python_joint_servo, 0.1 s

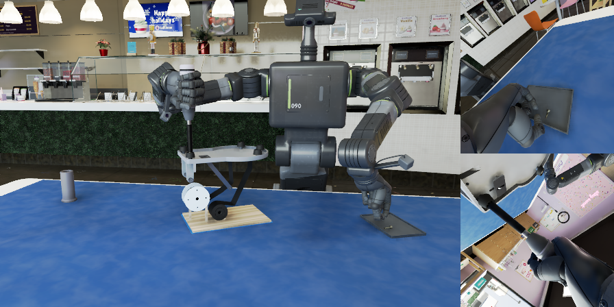R joints 73 58 -55 84 114 -29 -129, 683 -304 343, 100 2 -8, -3 99 -12, 0, tips 36 63 103, 20 35 71, 5 34 71, -9 30 66, -22 28 66. L joints 90 3 -126 37 -67 103 5, 537 187 22, 6 13 -99, 89 -46 -1, 3, tips 17 -34 106, 18 -60 108, 7 -44 74, -10 -40 66, -21 -39 59. Torso joints 253. Base. Camera 1491 -43 381, -97 -17 -20, -18 98 -1
right.servo_j([1.269, 1.016, -0.952, 1.472, 1.981, -0.506, -2.251])
right.gripper.move(0.000)
right.move_thumb(0.036, 0.063, 0.103)
right.move_index(0.020, 0.035, 0.071)
right.move_middle(0.005, 0.034, 0.071)
right.move_ring(-0.009, 0.030, 0.066)
right.move_little(-0.022, 0.028, 0.066)
left.servo_j([1.566, 0.047, -2.206, 0.640, -1.173, 1.793, 0.086])
left.gripper.move(0.003)
left.move_thumb(0.017, -0.034, 0.106)
left.move_index(0.018, -0.060, 0.108)
left.move_middle(0.007, -0.044, 0.074)
left.move_ring(-0.010, -0.040, 0.066)
left.move_little(-0.021, -0.039, 0.059)
torso.move(0.253)
base.move(0.000, 0.000, 0.000)

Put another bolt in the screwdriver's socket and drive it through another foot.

right.servo_j([1.255, 1.012, -0.947, 1.467, 1.988, -0.503, -2.267])
right.move_thumb(0.034, 0.065, 0.102)
right.move_index(0.022, 0.045, 0.055)
right.move_middle(0.005, 0.043, 0.057)
right.move_ring(-0.010, 0.044, 0.054)
right.move_little(-0.022, 0.040, 0.046)
left.servo_j([1.565, 0.046, -2.206, 0.638, -1.173, 1.793, 0.085])
left.move_middle(0.007, -0.044, 0.075)
